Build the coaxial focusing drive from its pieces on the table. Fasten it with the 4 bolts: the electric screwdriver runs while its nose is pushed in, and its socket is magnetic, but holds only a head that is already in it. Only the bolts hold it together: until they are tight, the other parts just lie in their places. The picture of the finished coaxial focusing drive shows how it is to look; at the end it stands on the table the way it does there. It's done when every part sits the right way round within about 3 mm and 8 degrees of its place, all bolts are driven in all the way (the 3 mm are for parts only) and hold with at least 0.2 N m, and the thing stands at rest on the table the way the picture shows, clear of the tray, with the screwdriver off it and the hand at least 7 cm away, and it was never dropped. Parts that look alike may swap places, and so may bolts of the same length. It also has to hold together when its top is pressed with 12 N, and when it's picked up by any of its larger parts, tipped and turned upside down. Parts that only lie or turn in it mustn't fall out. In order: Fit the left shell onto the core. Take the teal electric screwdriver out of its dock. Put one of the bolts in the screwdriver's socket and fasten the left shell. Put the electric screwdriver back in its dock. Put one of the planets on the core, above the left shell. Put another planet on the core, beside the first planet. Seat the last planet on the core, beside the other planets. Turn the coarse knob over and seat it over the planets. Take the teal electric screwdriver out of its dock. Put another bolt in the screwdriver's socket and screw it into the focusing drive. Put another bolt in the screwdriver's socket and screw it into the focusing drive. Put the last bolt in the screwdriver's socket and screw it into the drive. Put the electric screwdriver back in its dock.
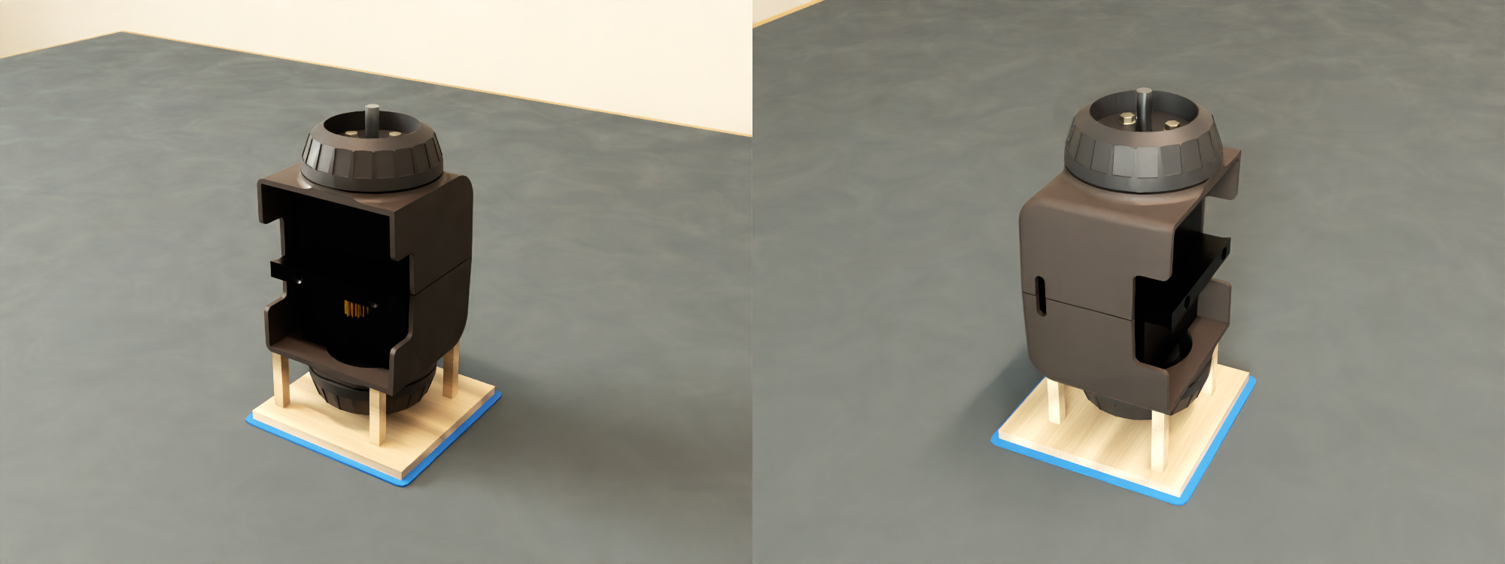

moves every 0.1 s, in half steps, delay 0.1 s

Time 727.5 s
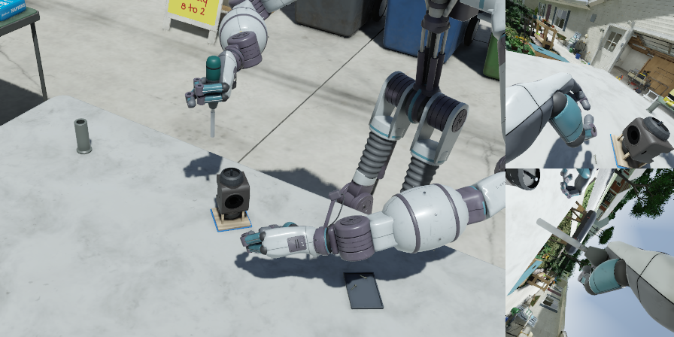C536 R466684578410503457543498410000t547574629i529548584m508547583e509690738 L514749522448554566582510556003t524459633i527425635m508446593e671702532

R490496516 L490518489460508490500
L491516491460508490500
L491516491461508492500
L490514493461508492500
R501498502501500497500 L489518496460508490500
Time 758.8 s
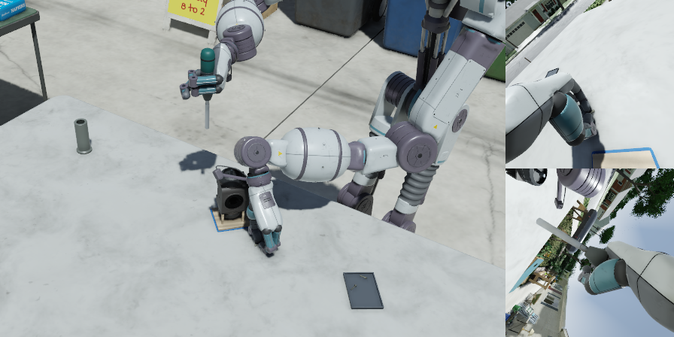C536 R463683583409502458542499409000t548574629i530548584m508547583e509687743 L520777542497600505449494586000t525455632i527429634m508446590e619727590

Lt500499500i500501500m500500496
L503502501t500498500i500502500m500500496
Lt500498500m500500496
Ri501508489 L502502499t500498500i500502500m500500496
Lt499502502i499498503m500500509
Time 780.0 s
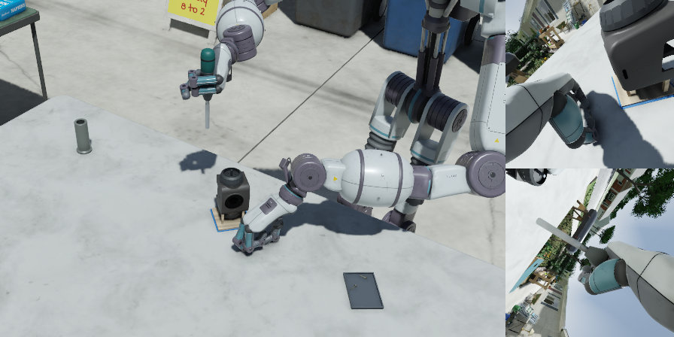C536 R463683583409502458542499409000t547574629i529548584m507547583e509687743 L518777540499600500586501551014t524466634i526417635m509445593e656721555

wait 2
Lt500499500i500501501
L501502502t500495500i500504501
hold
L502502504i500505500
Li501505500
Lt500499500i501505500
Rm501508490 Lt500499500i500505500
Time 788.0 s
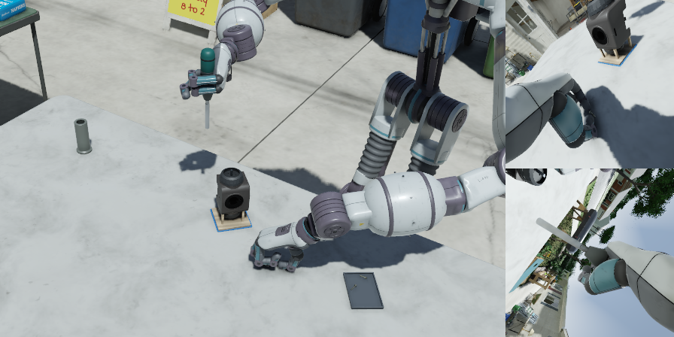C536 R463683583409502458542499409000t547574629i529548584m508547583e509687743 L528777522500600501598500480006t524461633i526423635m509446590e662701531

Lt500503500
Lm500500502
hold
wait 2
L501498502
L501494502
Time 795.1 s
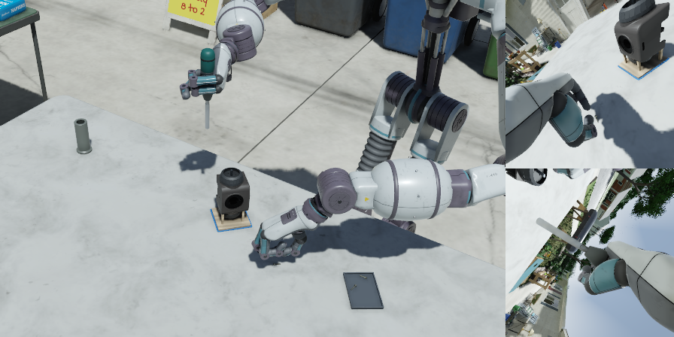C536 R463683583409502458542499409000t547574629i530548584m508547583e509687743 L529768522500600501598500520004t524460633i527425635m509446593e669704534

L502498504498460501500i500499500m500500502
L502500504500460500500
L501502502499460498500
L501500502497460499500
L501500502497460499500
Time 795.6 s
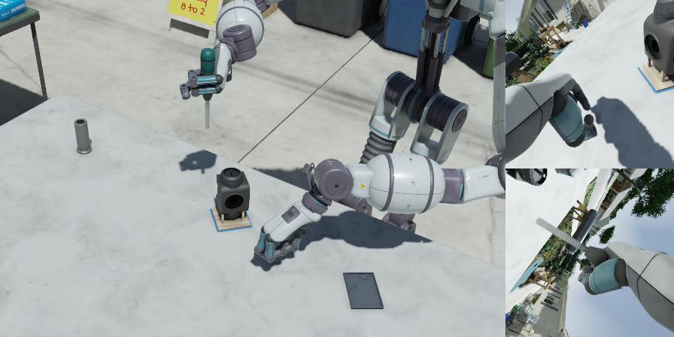C536 R463683583409502458542499409000t547575629i529548584m508547583e509687743 L530768523500600501585500552003t524459633i527425635m509446593e668712542

L503502501497460499500
L501500502499460498500
L502500504499460498500
L501500502499460498500e471520529
L503500501497460499500
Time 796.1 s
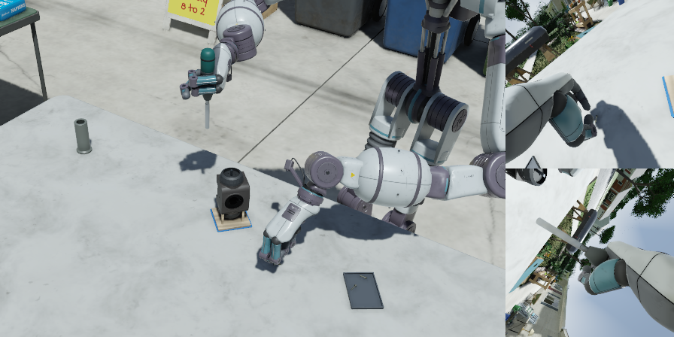C536 R463683583409502458542499409000t547575629i529548584m508547583e509687743 L530768523499600501562500579003t524459633i527425635m509446593e663719551

Rm499508490 L502500504497460499500
L502500504499460498500
L500500504499460498500
Rm500508490 L500502504498460496500
L500504504498462496500
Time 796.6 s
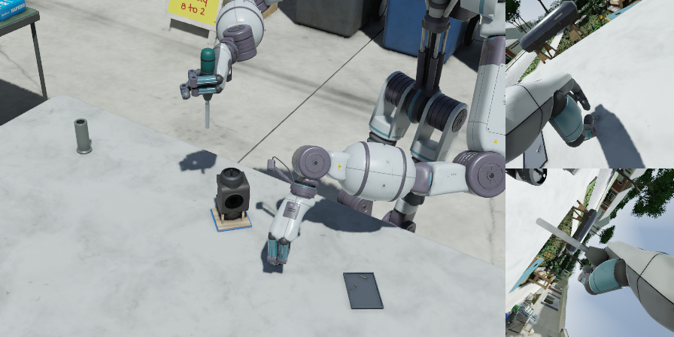C536 R463683583409502458542499409000t547575629i529548584m507547583e509687743 L531768523499600500531500595003t524459633i527425635m509446593e655724559

Ri501508489 L501502502499460498500e456508525
L501500502499460498500
L501500502499460498500
L501500502499462498500
L502500504499468498500
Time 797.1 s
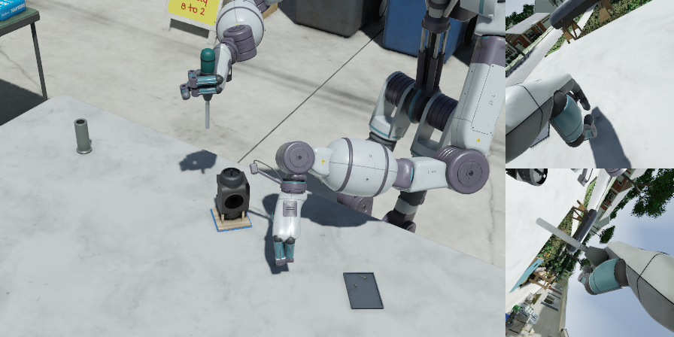C536 R463683583409502458542499409000t547575629i529548584m507547583e509687743 L531768524499600500496500600003t524459633i527425635m509446593e645726566

Rm500508490 L500500504501476497500
hold
L498500501499496498500
L502502499
hold
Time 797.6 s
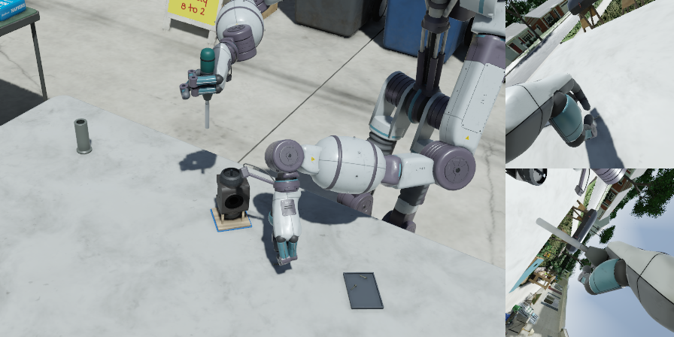C536 R463683583409502458542499409000t547575629i529548584m507547583e509687743 L531768524500600500479500598003t524459633i527425635m509446593e639727570

Rm501508490
hold
hold
hold
hold
Rm500508490
hold
hold
hold
hold
hold
hold
hold
Rm500508490
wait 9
Rm499508490
hold
hold
hold
Rm500508490
hold
hold
hold
Rm500508490
hold
hold
hold
Rm501508490
hold
hold
hold
hold
Rm500508490
hold
hold
hold
L501510502
L501526502
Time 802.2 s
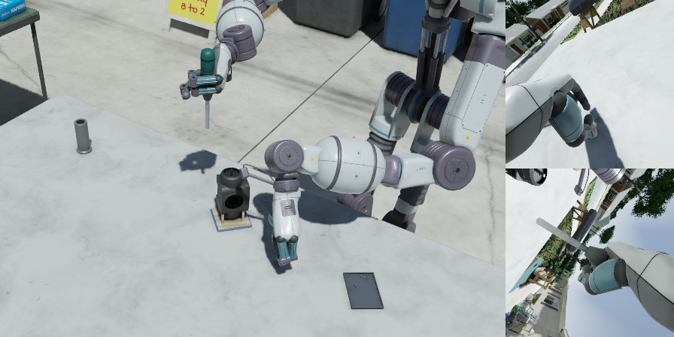C536 R463683583409502458542499409000t547575629i529548584m508547583e509687743 L531768524500600499479501598003t524459633i527425635m509446593e639727570

L501536502
L499534498
Rm500508490 L499522498
L500514500
L501508502
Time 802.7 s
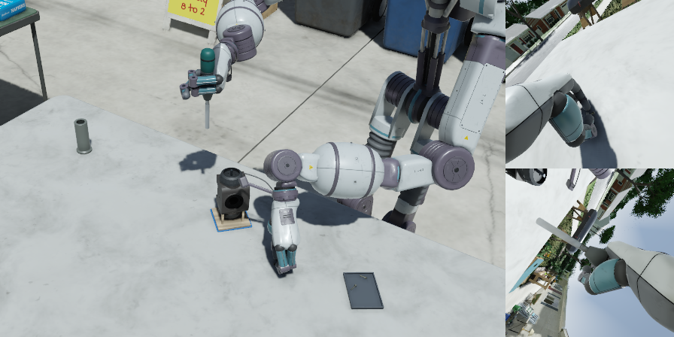C536 R463683583409502458542499409000t547575629i529548584m508547583e508687743 L531776524501600500479500598003t524459633i527425635m509446593e639728572

L501506502
L500504500
L500502500e504496494
hold
hold
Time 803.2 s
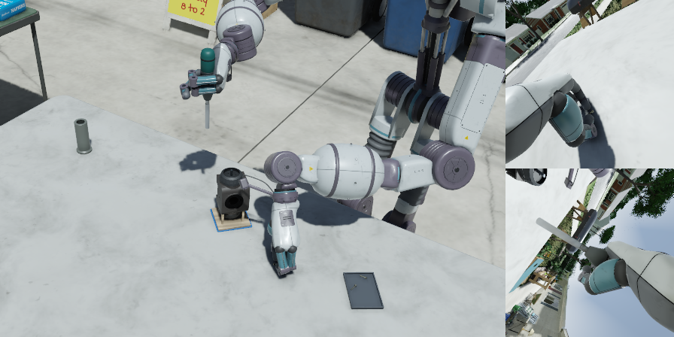C536 R463683584409502458542499409000t547575629i529548584m508547583e509687743 L531777524500600499479501598003t524459633i527425635m509446593e639728572

hold
hold
Rm499508490 Li500499501
hold
hold
Li499499501
Rm500508490
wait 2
L499504498i500500501
Rm500508490 Li500501500
Lt500497499i500502499m500500498
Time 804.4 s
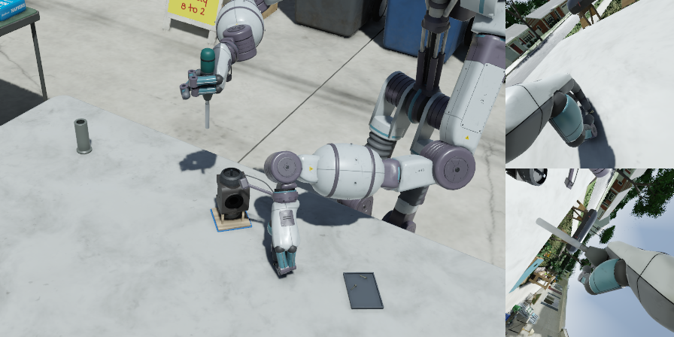C536 R463683584409502458542499409000t547575629i529548584m507547583e509687743 L531777524500600499479501598003t524459633i527425635m509446593e639727572

Lt501495498i501504498m500501496
Lt501495498
Rm501508490 Lt500496499i500503499m500500496
Li500502500m500500496
Lt499503502i499497502m500500499
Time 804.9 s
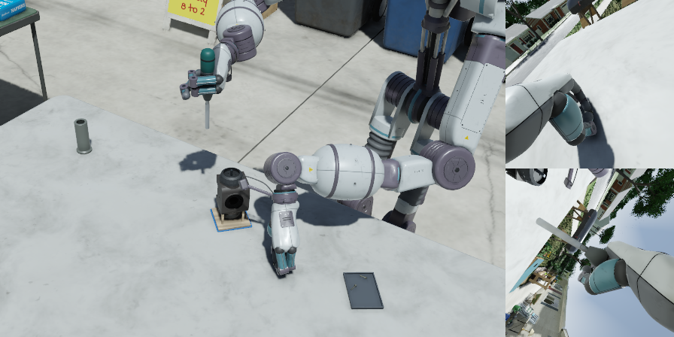C536 R463683583409502458542499409000t547575629i529548584m508547583e509687743 L531777524500600499479501598000t525453631i527430633m509447589e639727572

L503500501t499503502i499497503m500499506
Lt500501501i500498502
Rm500508490 Lt500498499i500501500m500499502
Lt501495498i501504499m500500496
Lt501495498
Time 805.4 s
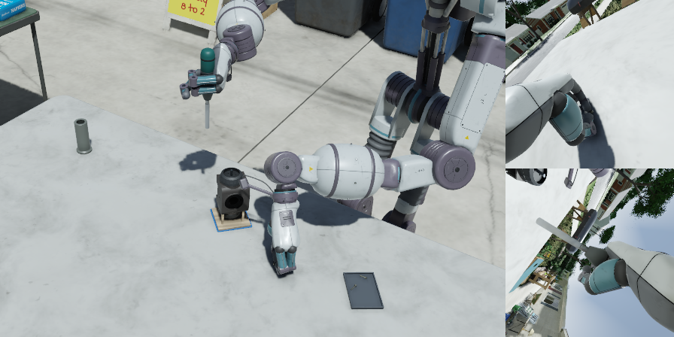C536 R463683584409502458542499409000t547575629i529548584m508547583e509687743 L531777524500600499479501598000t524454633i527429634m509445592e640727572

Lm500500496
L498502501t499503502i499498502m500500504
Lt499503502i499499502
Lt500500501i500501501m500500502
Lt501496498i501503499m500500496
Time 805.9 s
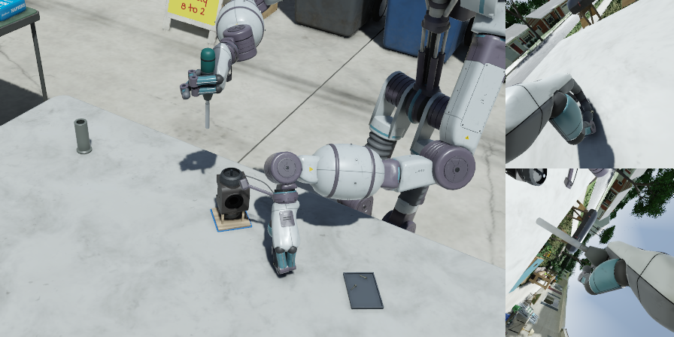C536 R463683584409502458542499409000t547575629i529548584m508547583e509687743 L531777524500600499479501598000t524453632i528431634m509446591e639727572

Rm500508490 Lt501495498i501504498
R500500500500500500500 L500500500m500500496
Li500503499m500500496
Lt500499500i500502500m500500496
Lt500500501i500501500m500500496
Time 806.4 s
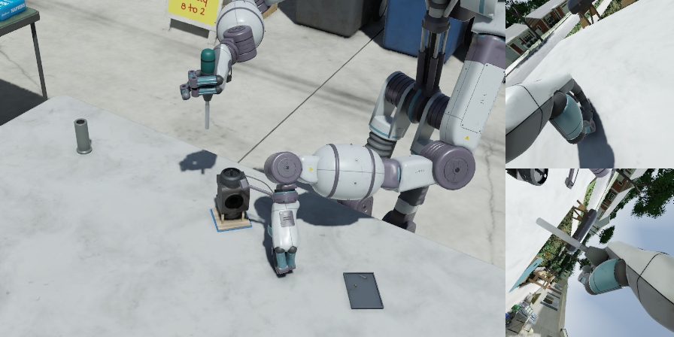C536 R463683583409502458542499409000t547575629i529548584m508547583e509687743 L531777524500600499479501598000t525450631i528433634m509446586e639727572

Lt500499500
Li500502500m500499500
Lm500500501
hold
Lt500498499
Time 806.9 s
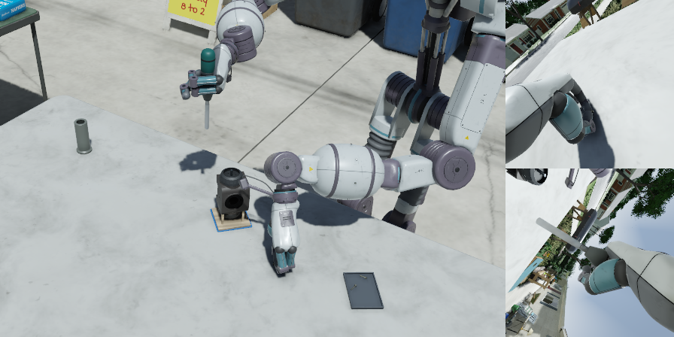C536 R463683584409501458542499409000t547575629i529548584m508547583e509687743 L531777524500600499479501598000t525450632i528433635m509445583e639727572

Rm499508490 L500502500
L501504502m500500501
L501506502
hold
Rm500508490
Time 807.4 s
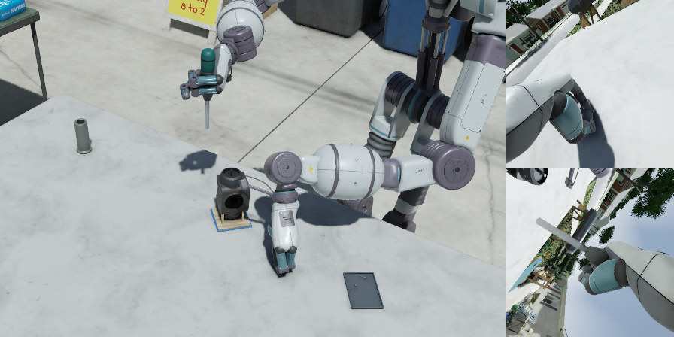C536 R463683584409501458542499409000t547575629i529548584m507547583e509687743 L531777524500600499479501598000t525450632i528434634m509446584e639727572

hold
L501504502
L501500502
Rm500508490 L501494502
L500488500
L499480498i500502499
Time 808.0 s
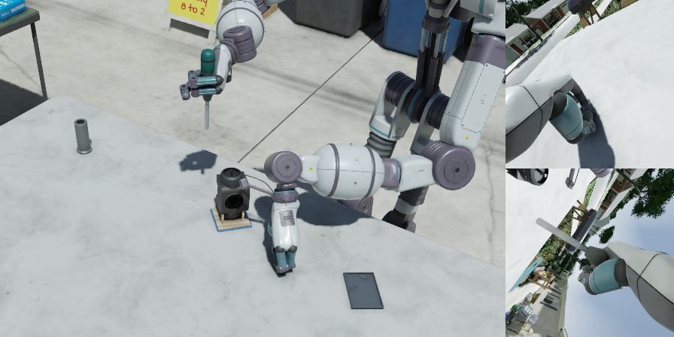C536 R463683583409502458542499409000t547575629i529548584m507547583e509687743 L531777524500600500479501598000t525450632i528434635m509446584e640728572

L501478497t500497499i500503498m500500499
Rm501508490 L502478499i501503498m500499498
L503478501t500496498i501504498m500499497
L501480502m500499497
L501490502m500500497
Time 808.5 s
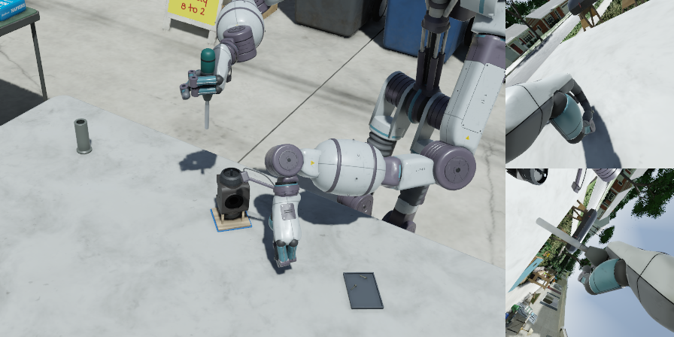C536 R463683583409501458542499409000t547575629i529548584m508547583e509687743 L531771524500600499479501598000t524450632i528434634m509445582e639727571

Lm500500498
Rm500508490
hold
hold
Lm500500499
hold
hold
Lt501496498
hold
Rm500508490
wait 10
Rm499508490
hold
hold
hold
Rm500508490
Ri502508489
hold
hold
Rm500508490
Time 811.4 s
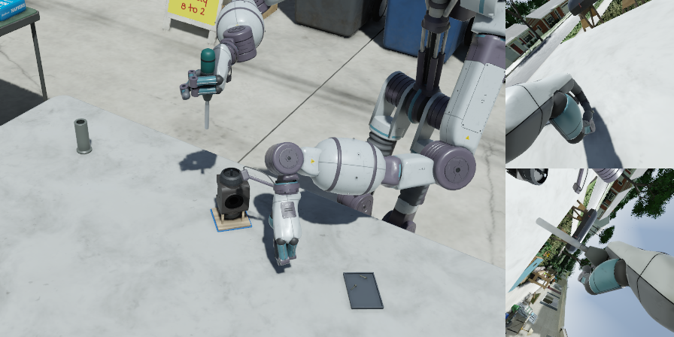C536 R463683583409502458542499409000t548574629i530548584m507547583e509687743 L532770524500600499479501598000t524450632i528434634m509444578e639727571

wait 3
Ri501508489
hold
R505500491 L500494500
R516506473 L500484500
R529510449501498497500 L497476499500502500500
R541516428501496497500m501508490 L497478499501506502500
R548518414501496497500 L495480498502514504500
R554520408501496497500 L494482501502524504500e527496477
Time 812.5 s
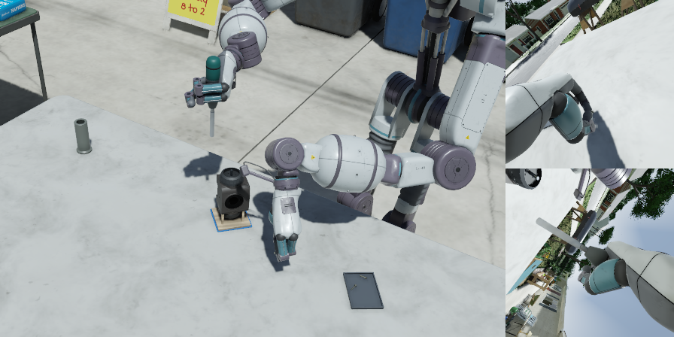C536 R468685575410502457543499410000t548575629i529548584m508547583e509692734 L531766524500600499481501598000t524450632i528434635m509444578e639727570

R556518408501496497500 L492478502501532506500
R553518409501496497500 L490478502500536509500
R549518411501496497500m500508490 L486478504501538511500
R548522414503496496500e511518415 L488480503503538512500t502495498
R550524413503496496500 L492482502505536515500i500503499
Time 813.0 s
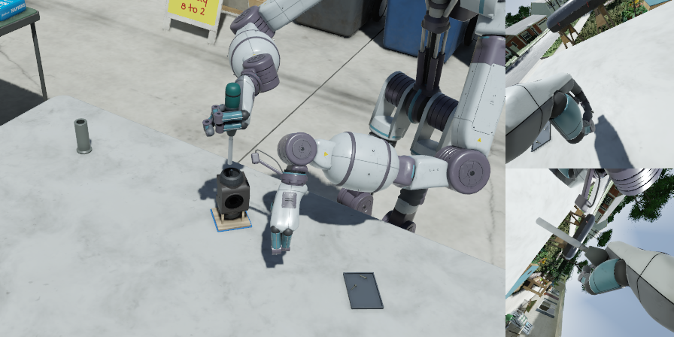C536 R481690551411502454546499411000t548575629i530548584m508547583e512702711 L528761525495600500507500600000t524450632i528434634m509444578e647726564

R551518415501494497500 L493482499508532523500
R548518423i501508489 L495484498512530525500
R536512439501496497500 L497484499513530527500e562494478
R523508459m499508490 L496482497514530529500
R509504481 L496486500514528529500
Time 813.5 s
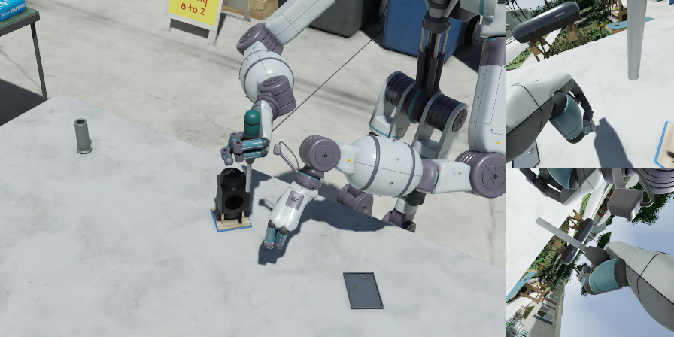C536 R492695531413503451549499413000t548575629i529548584m508547583e518707692 L526757525480597510535497594000t525450633i528434635m509444578e660724559

L494488501514528529500
L491488500515526528500
R501500502 L494488496520524528500
L496488495524520528500
Rm500508490 L497488493526518528500
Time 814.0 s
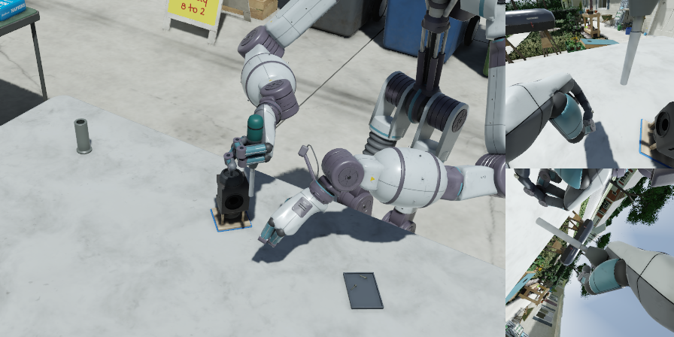C536 R493696528413503451549499413000t547575629i529548584m507547583e519708689 L523754526463588529557497582000t525450633i528434635m509444578e671721554

L495490494526516528500
L493490494527516529500
L494492496529516529500
L493490494529516529500t500496497
L493490494528516527500t501495497i501504498
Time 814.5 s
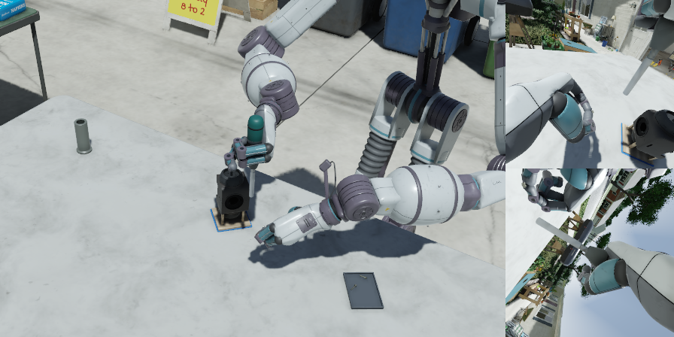C536 R493696528413503451549499413000t547575629i529548584m507547583e519708689 L521751526451569553570494571000t525449633i528434635m509444578e677718549

Rm501508490 L492492497528514527500
L492492497530512526500
L491492500532510525500t500495497
L492492497533508524500
L493494499534508522500
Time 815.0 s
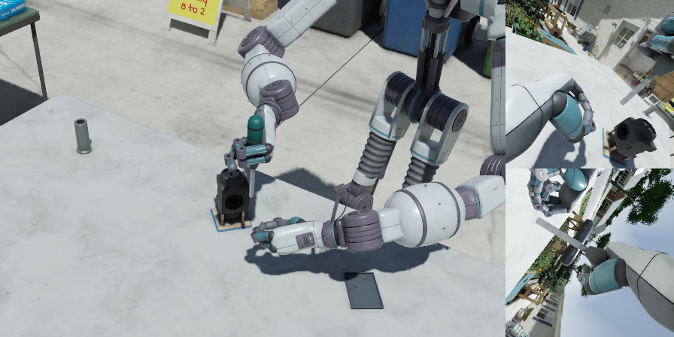C536 R493696528413503451549499413000t548575629i529548584m508547583e519708689 L519747526446542573579495561000t525449633i528434635m509444578e672719551

L494494501534508522500
Rm500508491 L492494502534506522500
L491496504534506522500
L491496504532508521500
L491498504529508520500
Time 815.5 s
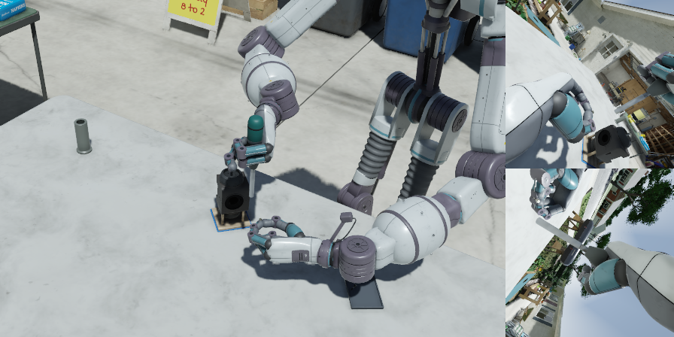C536 R493696528413503451549499413000t548575629i529548584m508547583e519708689 L517744527446508584584493554000t525449633i528434635m509444578e660725560

L490498507525506515500
Ri500508489 L486494513516504510500
Rm499508490 L482486522509502505500
L479482530e498504510
Rm500508490 L478486539
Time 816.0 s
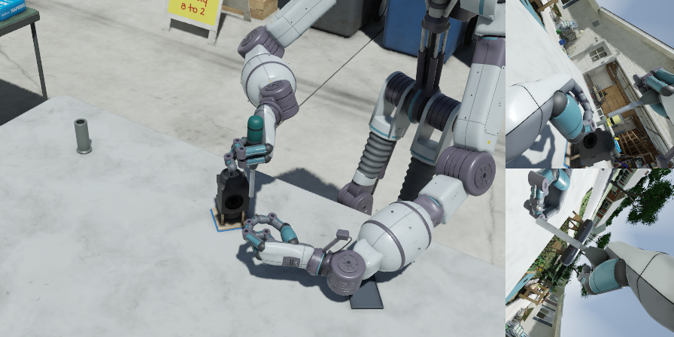C536 R493696528413503451549499413000t547575629i529548584m508547583e519708689 L514741530451486586587494549000t525449633i528434635m509444578e650726565

Ri501508489 L481488535
L487490528
Li500503499
hold
R500498500
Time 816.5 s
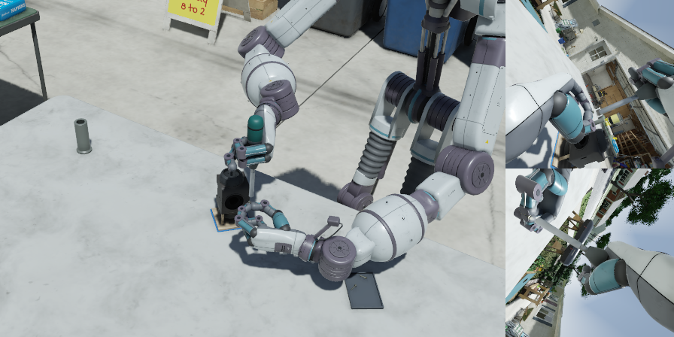C536 R493696528413503451549499413000t547575629i529548584m507547583e519708689 L510739537451486586587493549000t525449633i528434635m509444578e650728568

Ri502508489 L500500500
hold
hold
hold
hold
hold
hold
hold
hold
hold
Ri501508489
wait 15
Lt500494497
hold
hold
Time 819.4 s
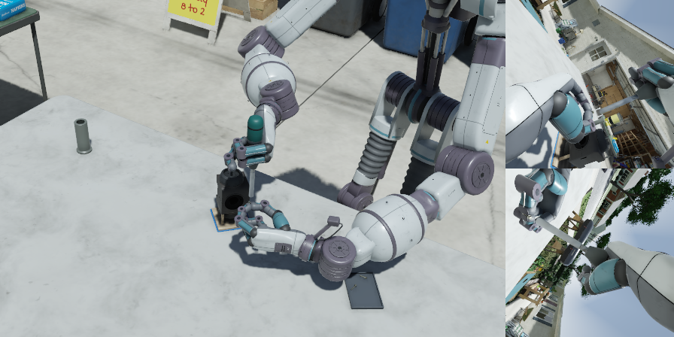C536 R493696528413503451549499413000t547575629i529548584m508547583e519708689 L510739537451486586587493549000t525449633i528434635m509444578e650728568

hold
hold
hold
hold
hold
Ri501508489
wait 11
L504496500504500498500
L505492502505500497500
L506492504506500499500
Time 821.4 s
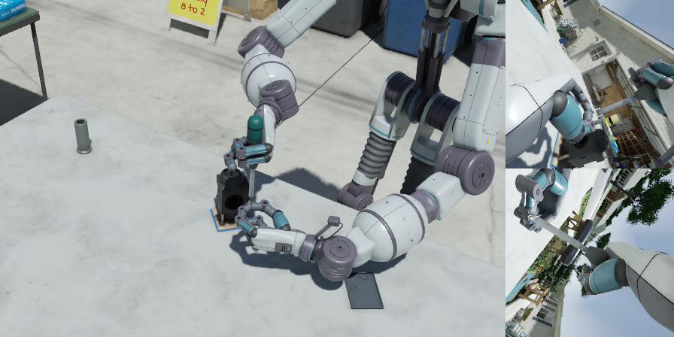C536 R493696528413503451549499413000t547575629i529548584m508547583e519708689 L510738537451485586587492549000t524449633i528434635m509444578e651728568

L504492505506500499500
L504496503
Rm500508489
hold
hold
hold
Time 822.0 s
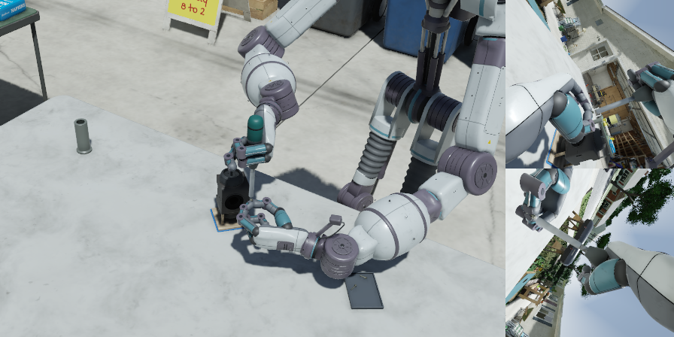C536 R493696528413503451549499413000t547575629i529548584m508547583e519708689 L511737537451483585587490548000t524449633i528434635m509444578e653729568

hold
hold
Rm500508490
hold
Lt501494496
hold
hold
hold
hold
hold
hold
hold
hold
hold
hold
hold
Rm500508491
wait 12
Rm501508490
hold
hold
hold
Rm500508490
hold
hold
hold
hold
hold
hold
Rm500508490
hold
hold
hold
hold
hold
hold
Rm499508490 Li500502500
hold
L499498503498500501500
L497496504
Rm500508490 L497496504498500501500
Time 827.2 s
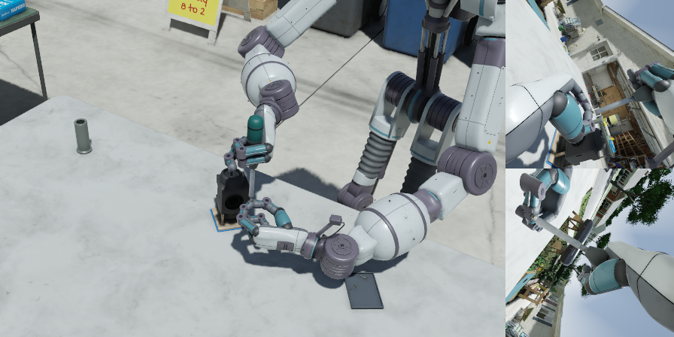C536 R493696528413503451549499413000t547575629i529548584m507547583e519708689 L511737538451483585587490548000t524449633i528434635m509444578e653729568

hold
hold
hold
hold
hold
hold
Rm501508490
hold
hold
hold
hold
Rm500508490
hold
hold
hold
hold
hold
hold
hold
hold
hold
hold
Rm499508490
hold
hold
hold
Rm500508490
hold
hold
hold
hold
hold
hold
hold
Rm501508490
hold
hold
hold
hold
Rm500508490
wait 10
Rm499508490
hold
hold
Rm500508490
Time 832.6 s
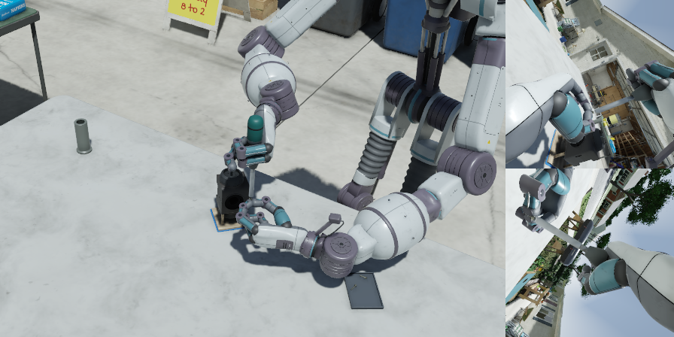C536 R493696528413503451549499413000t547575629i529548584m507547583e519708689 L511737538451483585587491548000t524449633i528434635m509444578e652729568

L503498501
L503496501
L503494501
L500492500
L500494500
L500494500
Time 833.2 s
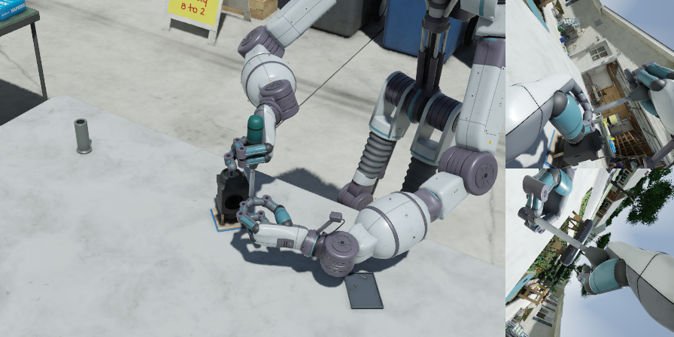C536 R493696528413503451549499413000t547575629i529548584m507547583e519708689 L511735538451483585587491548000t524449633i528434635m509444578e653729568

L501494502
L501494502
L500492500
Rm501508490 L500492500
L498492501
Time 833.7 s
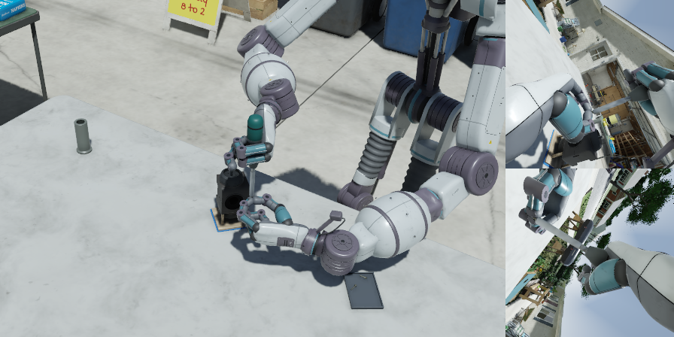C536 R493695528413504451549499413000t547575629i529548584m507547583e518707689 L511734538451483585587490548000t524449633i528434635m509444578e653729568

L498492501
L500490500
Rm500508490 L500490500t501496498i501503499
L500490500t501495497
L498492501t500498499i500502499m500500501
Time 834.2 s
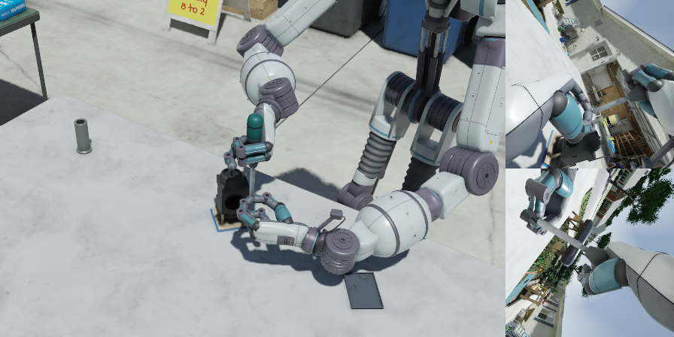C536 R493695528413504451549499413000t547575629i529548584m508547583e518707689 L511733538451483585587490548000t524448633i528434636m509444578e654729568

L498492501m500500503
L498490501m500501504
Lt501498499i500503498
L500494500i501503498m500500502
Li501504498
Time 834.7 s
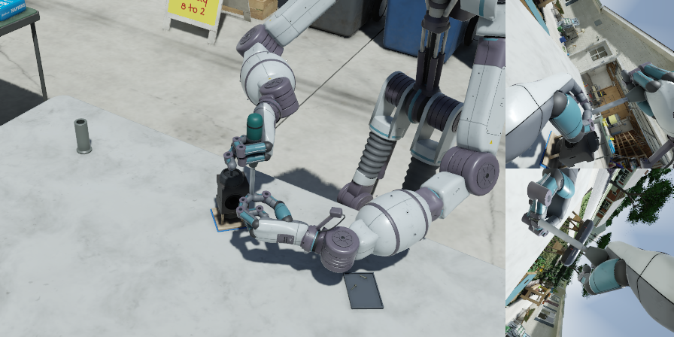C536 R493695528413505451549499413000t547575629i529548584m508547583e517706689 L511732538451483585587491548000t524448632i527433636m509445582e654728568

L500496500m500500501
L500498500i501504498
L501502502t501497499i501505497m500500499
L501506502m500500498
L501508502t502496498i501505497m500499497
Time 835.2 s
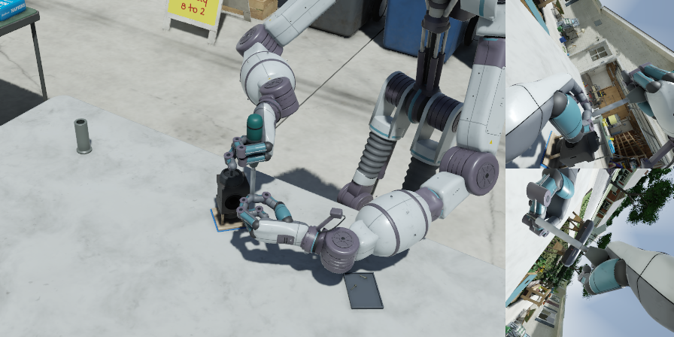C536 R493696528413505451549499413000t547575629i529548584m508548583e517706689 L511733538451483585587491548000t522448632i528435635m509445583e654729568

Ri502507489 L501506502
Lm500499498
hold
Lm500500499
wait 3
Ri501508490
